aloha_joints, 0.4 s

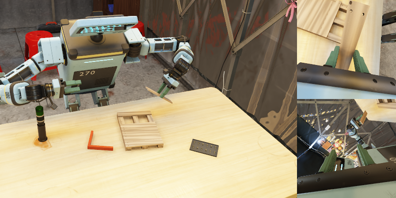R joints 62 65 -20 120 151 -55 57, 418 -183 320, 0 100 0, -50 0 -87, 56. L joints 105 91 -75 125 119 -70 115, 369 316 152, 0 -57 -82, -100 5 -4, 38. Torso joints 356. Base. Camera 1783 -512 1150, -74 40 -54, 42 90 9
[1.832, 1.585, -1.315, 2.190, 2.083, -1.222, 2.015, 0.34, 1.075, 1.128, -0.350, 2.095, 2.630, -0.952, 0.993, 0.51, 0.356, 0.000, 0.000, 0.000]

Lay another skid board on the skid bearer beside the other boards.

[1.855, 1.418, -1.311, 2.218, 2.191, -1.038, 1.908, 0.26, 1.069, 1.121, -0.341, 2.094, 2.621, -0.957, 1.000, 0.51, 0.356, 0.000, 0.000, 0.000]
